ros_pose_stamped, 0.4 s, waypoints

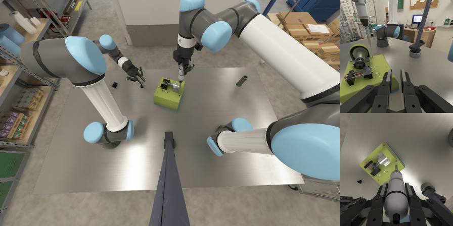R 348 -85 370, -1 0 -100, -87 -50 0, 34. L 421 181 205, -69 -69 -23, -70 71 -1, 17. Camera -102 -2 840, 39 -1 -92, -3 -100 0
right_pose: {position: {x: 0.3478, y: -0.0853, z: 0.3703}, orientation: {x: 0.866, y: -0.501, z: -0.004, w: 0.000}}
right_gripper: {position: 0.0344}
left_pose: {position: {x: 0.4209, y: 0.1811, z: 0.2048}, orientation: {x: 0.296, y: -0.725, z: 0.239, w: 0.575}}
left_gripper: {position: 0.0170}

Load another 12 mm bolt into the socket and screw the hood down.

right_pose: {position: {x: 0.3479, y: -0.0905, z: 0.3183}, orientation: {x: 0.866, y: -0.501, z: -0.002, w: 0.003}}
right_gripper: {position: 0.0246}
left_pose: {position: {x: 0.4209, y: 0.1810, z: 0.2048}, orientation: {x: 0.297, y: -0.725, z: 0.238, w: 0.574}}
